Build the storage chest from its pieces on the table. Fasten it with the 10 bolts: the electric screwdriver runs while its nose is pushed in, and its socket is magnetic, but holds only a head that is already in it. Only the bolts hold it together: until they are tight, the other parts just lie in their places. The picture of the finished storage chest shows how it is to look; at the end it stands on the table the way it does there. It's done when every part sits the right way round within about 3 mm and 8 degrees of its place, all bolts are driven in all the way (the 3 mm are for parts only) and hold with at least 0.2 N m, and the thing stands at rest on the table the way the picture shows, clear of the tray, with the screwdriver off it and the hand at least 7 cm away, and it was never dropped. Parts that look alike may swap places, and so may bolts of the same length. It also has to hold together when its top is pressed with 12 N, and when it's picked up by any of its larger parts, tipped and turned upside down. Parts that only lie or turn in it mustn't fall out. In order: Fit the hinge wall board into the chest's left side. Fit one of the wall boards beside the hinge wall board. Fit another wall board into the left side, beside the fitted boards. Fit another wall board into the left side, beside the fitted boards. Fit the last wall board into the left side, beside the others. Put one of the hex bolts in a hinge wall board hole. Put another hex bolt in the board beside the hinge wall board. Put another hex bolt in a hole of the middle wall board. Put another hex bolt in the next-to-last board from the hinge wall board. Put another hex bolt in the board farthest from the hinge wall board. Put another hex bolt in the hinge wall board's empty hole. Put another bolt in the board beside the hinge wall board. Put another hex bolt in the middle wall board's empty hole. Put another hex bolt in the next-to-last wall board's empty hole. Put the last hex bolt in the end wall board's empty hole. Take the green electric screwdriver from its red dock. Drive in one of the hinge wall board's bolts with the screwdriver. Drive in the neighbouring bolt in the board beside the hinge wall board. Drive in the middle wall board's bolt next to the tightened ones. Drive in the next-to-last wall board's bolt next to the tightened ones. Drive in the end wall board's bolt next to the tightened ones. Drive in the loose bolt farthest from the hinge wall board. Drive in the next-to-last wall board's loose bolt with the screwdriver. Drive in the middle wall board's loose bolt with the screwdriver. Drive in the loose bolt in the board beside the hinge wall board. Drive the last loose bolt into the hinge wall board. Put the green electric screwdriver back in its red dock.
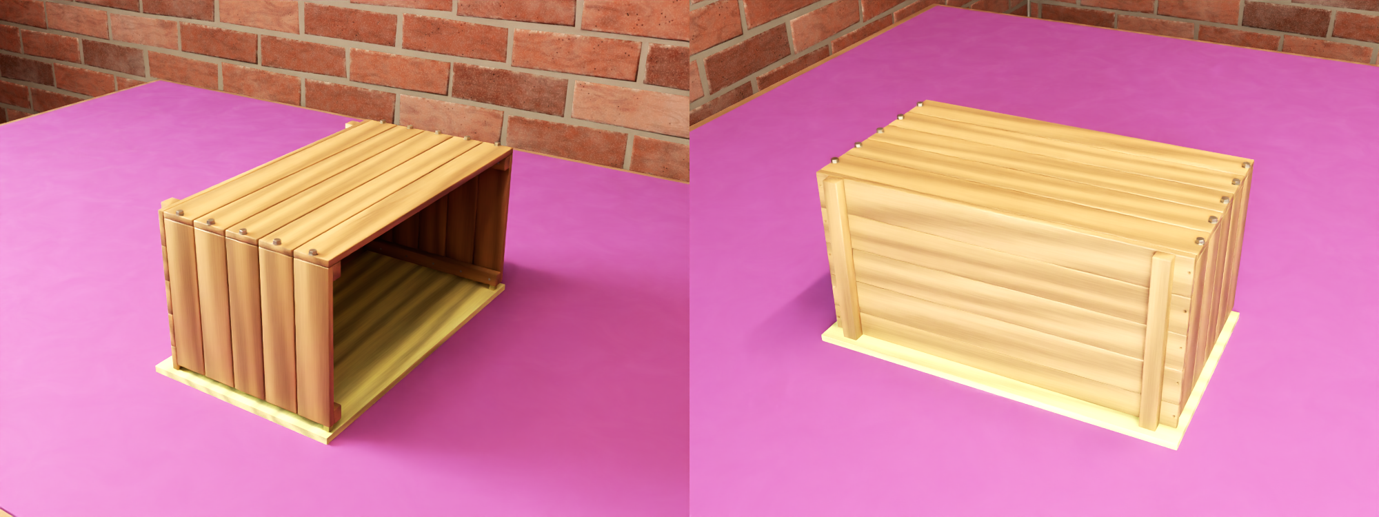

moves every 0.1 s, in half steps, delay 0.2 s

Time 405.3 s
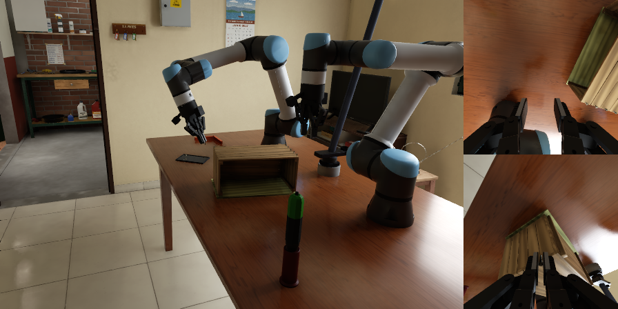C519 R475596571543590499521491597007 L564573514501600500451500587038

R532502475488448492500
R521510481490462494500
R513514488493476496500
R508516494497490497500
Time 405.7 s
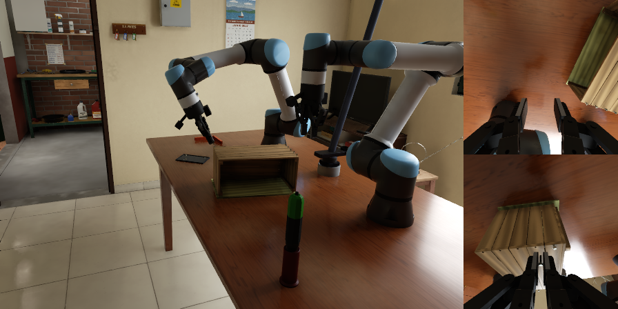C519 R481597566546589508486499599007 L564573514501600500451500587038

R503514497
R498508499500500500500
hold
R500500500
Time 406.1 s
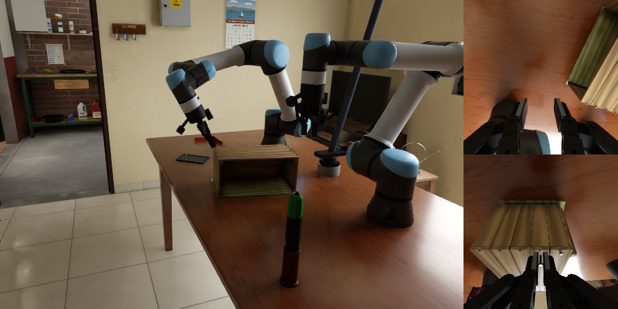C519 R482599565546588508483500599007 L564573514501600500451500587038

hold
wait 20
R500502500
R500506500
R501508498
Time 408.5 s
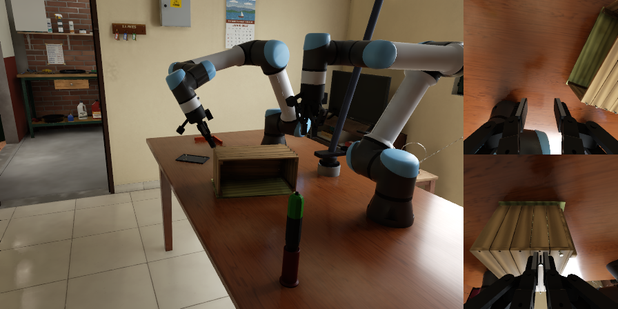C519 R482599565546588508483500599007 L564573514501600500451500587038

R500508497
R498506499
R500504500
R500502500
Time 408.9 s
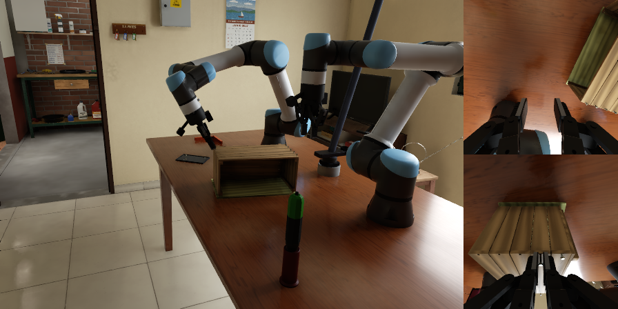C519 R482601565546588508483500599007 L564573514501600500451500587038

R500502500
R500504500
hold
hold
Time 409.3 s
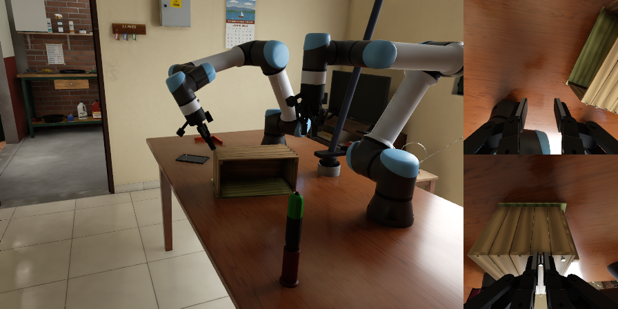C519 R482602565546588508483500599007 L564573514501600500451500587038

hold
R500502500
hold
R500502500
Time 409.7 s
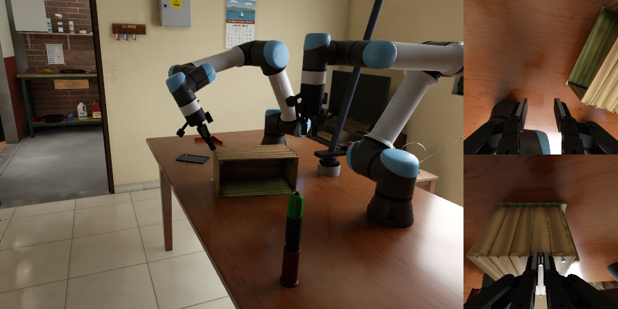C519 R482602565546588508483500599007 L564573514501600500451500587038

hold
hold
hold
hold
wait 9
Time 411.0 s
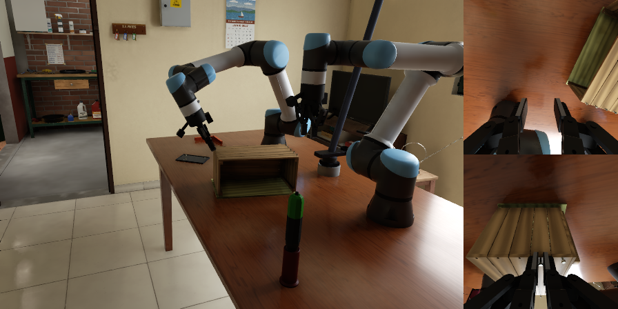C519 R482602565546588508483500599007 L564573514501600500451500587038

hold
hold
hold
hold
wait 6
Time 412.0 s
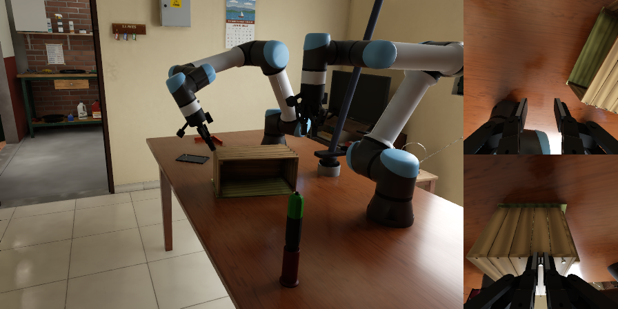C519 R482602565546588508483500599007 L564573514501600500451500587038

hold
hold
hold
hold
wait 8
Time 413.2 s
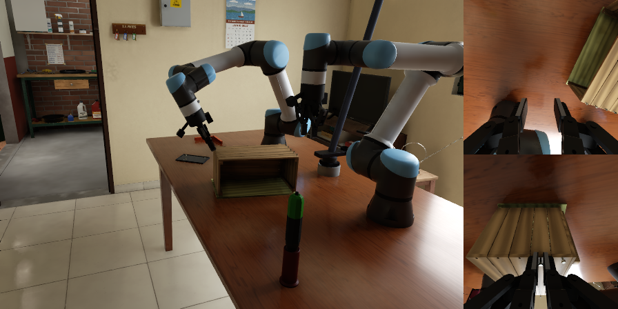C519 R482602565546588508483500599007 L564573514501600500451500587038

hold
hold
hold
hold
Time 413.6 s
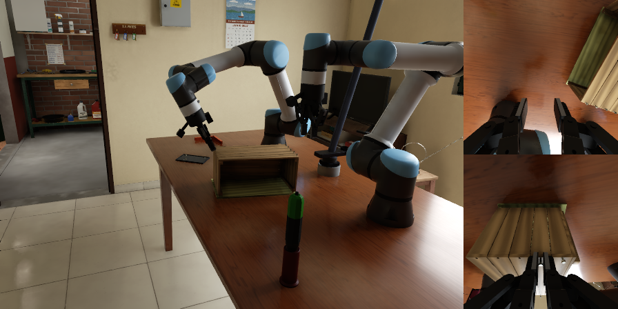C519 R482602565546588508483500599007 L564573514501600500451500587038

hold
hold
hold
hold
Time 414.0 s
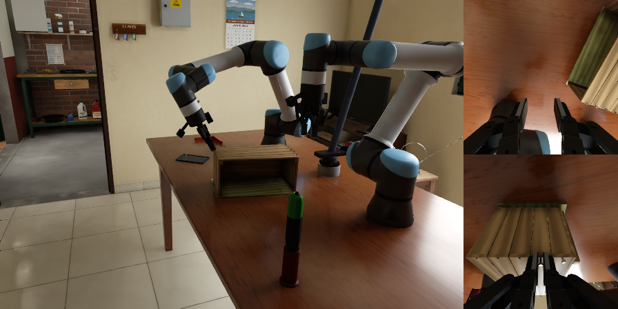C519 R482602565546588508483500599007 L564573514501600500451500587038

hold
hold
hold
hold
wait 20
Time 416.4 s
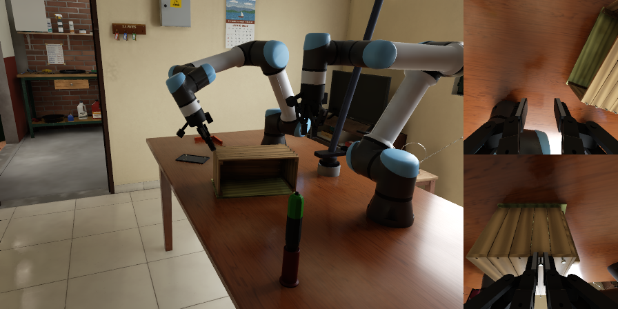C519 R482602565546588508483500599007 L564573514501600500451500587038

hold
hold
hold
hold
hold
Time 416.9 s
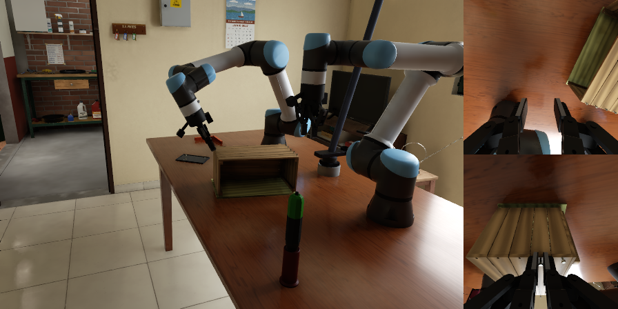C519 R482602565546588508483500599007 L564573514501600500451500587038

hold
hold
hold
R500500500500500500508 L499500504
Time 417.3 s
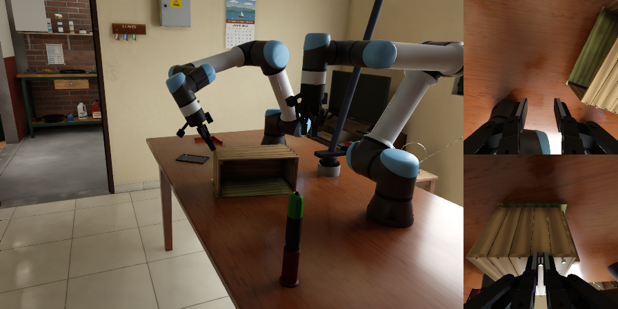C519 R482602565546588508483500599007 L564573514501600500451500587038

L494500510499506502500
L483500520497512503500
L470500532499520504500
L458502546498530506500
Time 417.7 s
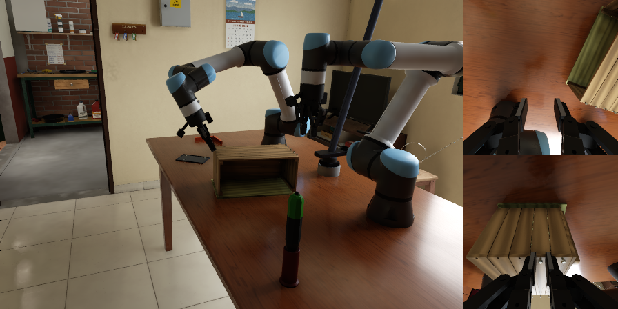C519 R482602565546588508483500599015 L563573516500600500454500589038

L445502558496540507500
R500498500 L437502567498546509500
R500494500 L434502570498548509500
R497486500 L432500573497548510483
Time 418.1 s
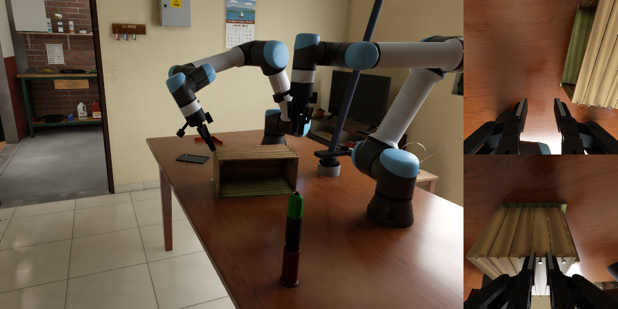C519 R482602565546588508483500599015 L553573526496600498477501597038

R494478500 L431500578495548509500
R492468506502504501500 L431500578494550510500
R487458518505512504500 L431502575494550510500
R484450531509520505500 L432500573494548510500
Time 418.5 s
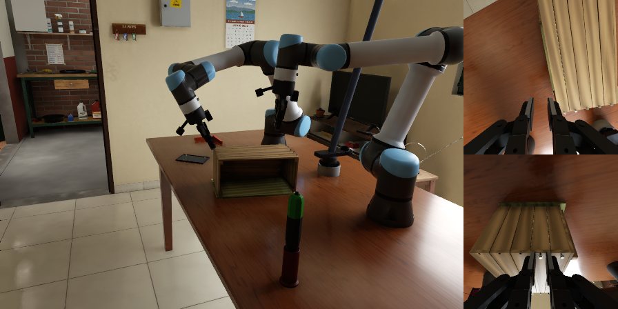C519 R481597565546589508484499599015 L536573545488599496518506598021

R478448547513528509500 L430500572492548509500
R472446563516536511500 L429500574489550509500
R470448575518544513500 L429500576489550509500
R471450580518548513500 L430498579489550509500
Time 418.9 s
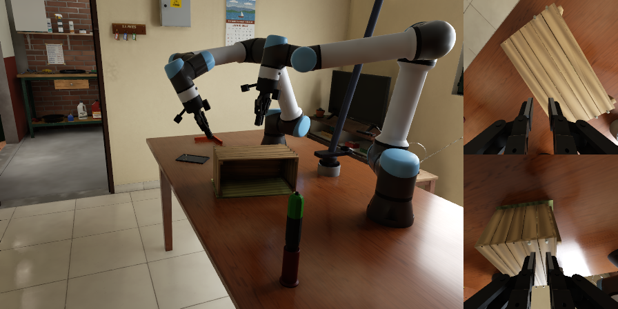C519 R476586575541591507505490599015 L521574561481598495551514585021

R469448582518548516500 L430498579488550508500
R468448580518548516500 L432498579487548510500
R469448579517548514500 L432498576487548510500
R468450580515550513500 L432500573485548508500
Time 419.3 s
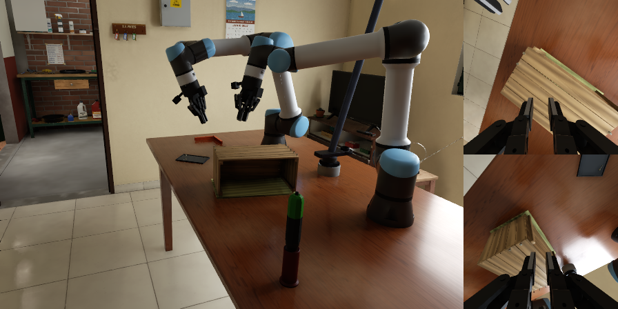C519 R470575593533594505542480588015 L506573578474596494577525558021

R468450580515550513500 L432500571485548508500
R468452578514550512500 L433500572485546508500
R469450582512550513500 L431500575482546508500
R474454583511550512500 L431502575481546507500
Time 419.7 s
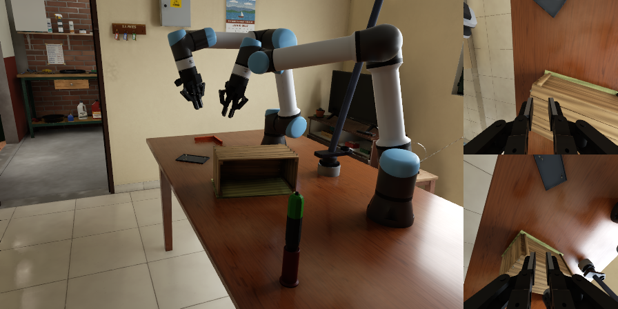C519 R462564611526597504575478563015 L491573594467594493591534524021

R474452583510550513500 L432506576481548507500
R471454580510550513500 L436514572481546507500
R468450580508550512500 L441526566479544509500
R465450584507552511500 L443540557479544509500
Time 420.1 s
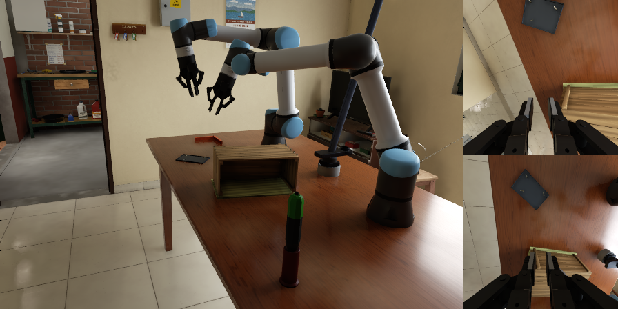C519 R456553628517599502594483528015 L477575611461592492591538486021

R467450582505552512500 L450558549478544507500
R467450582505552512500 L455570546477544509500
R469454579504550511500 L456578542477544509500
R470458575502548510500 L456580542475544508500
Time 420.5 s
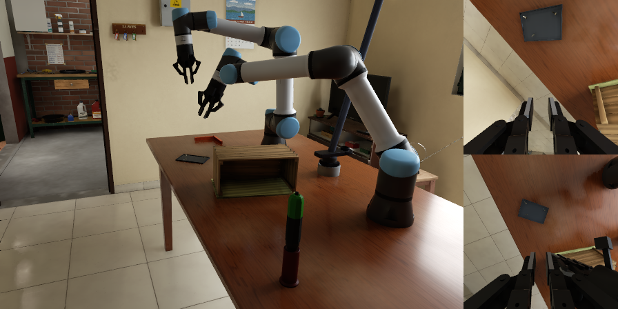C519 R450543645509600501599491493015 L467585621455589491581537455021

R476464561502540510500 L459584541474542506500
R485472545502530507500 L461580540474542506500
R490480531502520504500 L461582540474542506500
R493490518502510501500 L463582540474540506500
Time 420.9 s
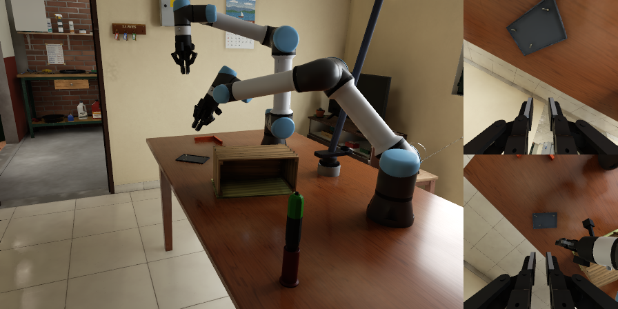C519 R444534661502600500591498459015 L457604632448585490557526422021

R496496507502504501500 L465584541471540507500
L463582537474538506500
R500500500500500500500 L468576531476532506500
L475568523482526506500
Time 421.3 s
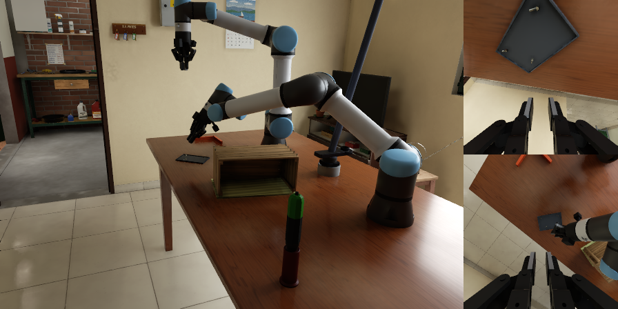C519 R443532663501600500589500454015 L449622641442581489530509405021

L484556515489518504500
L489540507495510503500
L495524503
L497516500
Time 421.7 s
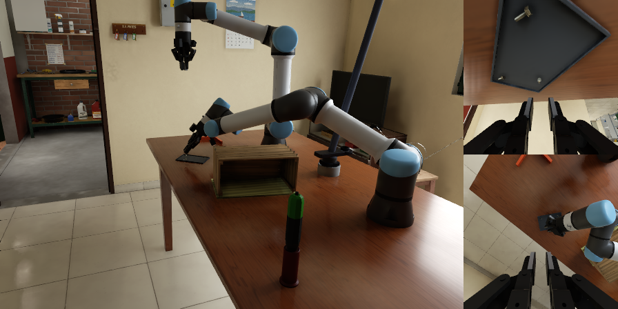C519 R443532663501600500589499454015 L445634645439578490517500401021

L498506499
hold
hold
hold
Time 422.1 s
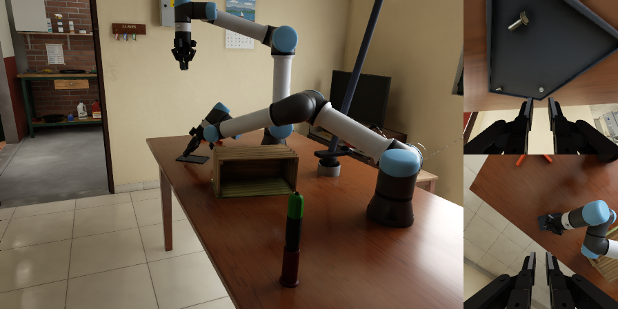C519 R443532663501600500589499454015 L445637645438578490516500401021

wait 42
L500500500500502500490
L500502500500504500500
L500504500500506500500
L499506502500506500500
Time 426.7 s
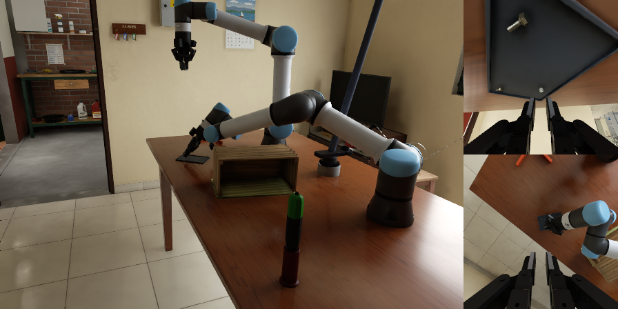C519 R443532663501600500589499454015 L445637645438578491515500401011

L499508502500504500500
L500510500
L500510500
L500508500
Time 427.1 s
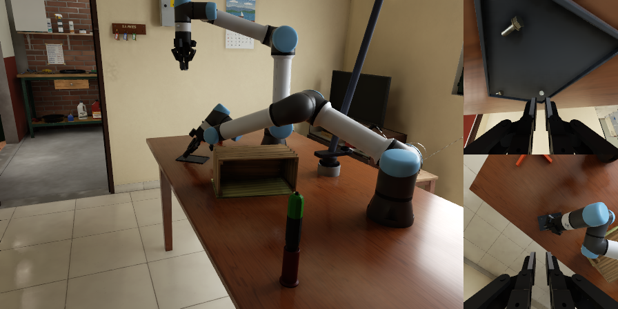C519 R443532663501600500589499454015 L445638645438578493512500401011

L500506500
L500504500
L500504500
L500504500
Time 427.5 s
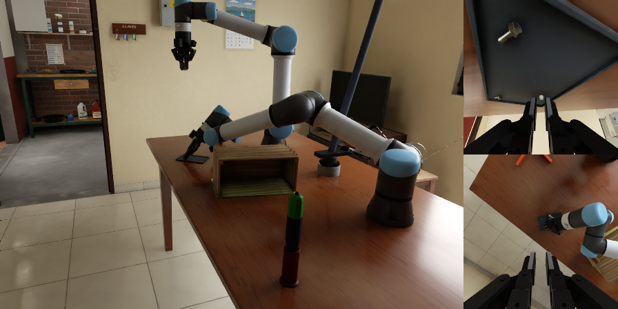C519 R443532663501600500589499454015 L445640645438578493512500401011

L500504500
hold
L500506500
hold
hold
L500504500
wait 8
L500504500500500500494
L500504500500500500494
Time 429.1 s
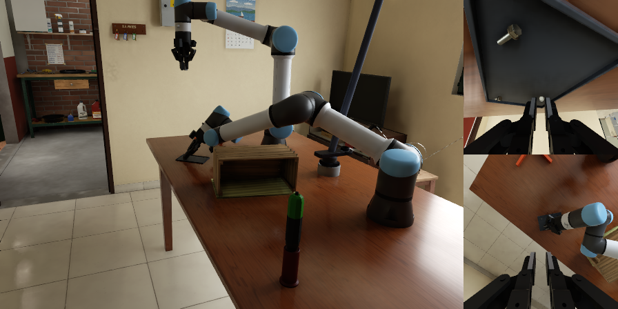C519 R443532663501600500589499454015 L445640645438578493512500401011

L500502500
hold
hold
hold
L500500500
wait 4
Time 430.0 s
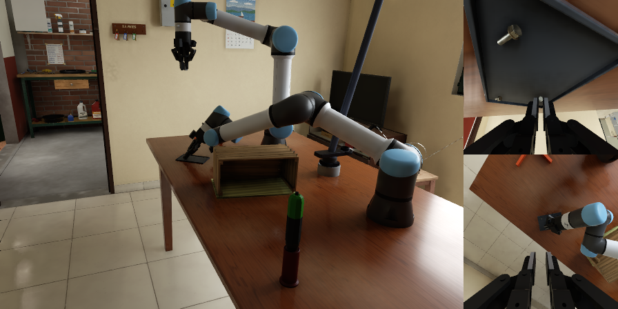C519 R443532663501600500589499454015 L445640645438578493512500401006

hold
hold
hold
hold
hold
hold
L500502500
hold
hold
hold
hold
hold
L500500500
hold
hold
hold
hold
hold
hold
hold
hold
hold
hold
hold
hold
hold
L500502500
hold
hold
hold
hold
hold
L500500500
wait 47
L500496500
L500488500
L499476492500500497500
L496468480501500493500
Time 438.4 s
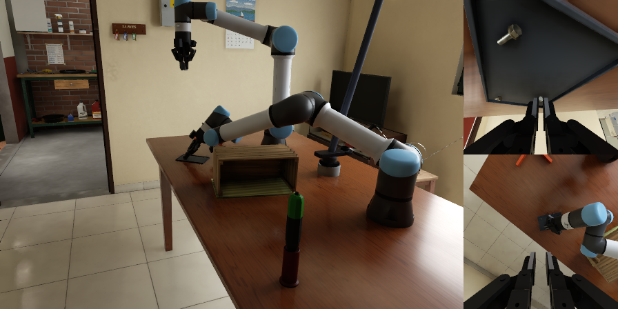C519 R443532663501600500589499454015 L445639645438578493512500401006

L490460462502500486500
L487460444503500479500
L483458428505500473500
L487464417506500466500
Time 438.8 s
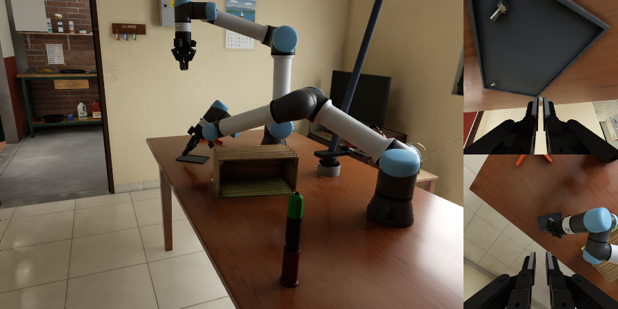C519 R443532663501600500589499454015 L443632639444582493512500401006

L495468411506498463500
L504466409507498461500
L517466409505500460500
L525462406505498460500
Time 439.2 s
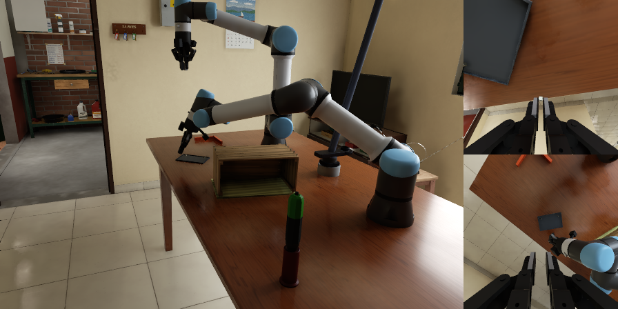C519 R443532663501600500589499454015 L442624619468595497513501401006

L534460408505498460500
L540456410507500458500
L543456410507500458500
L543458407505498460500
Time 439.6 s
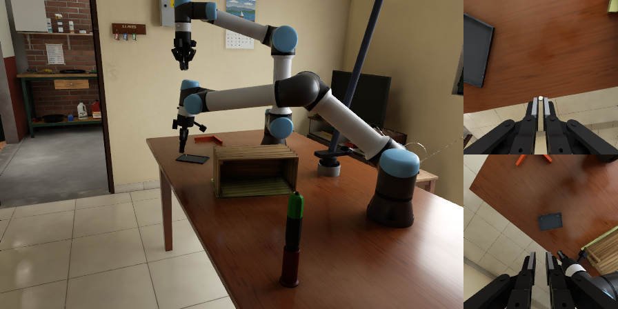C519 R443532663501600500589499454015 L449615600496600501514502401006

L543460407504498459500
L544460406505498457500
L550462414504500459500
L558464423504500461500
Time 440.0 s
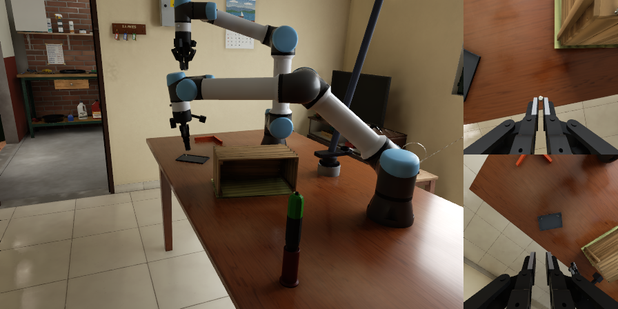C519 R443532663501600500589499454015 L457607582521598505515501401006

L565464430505500460500
L572466435504500459500
L570476446503500463500
L562488456503500469500
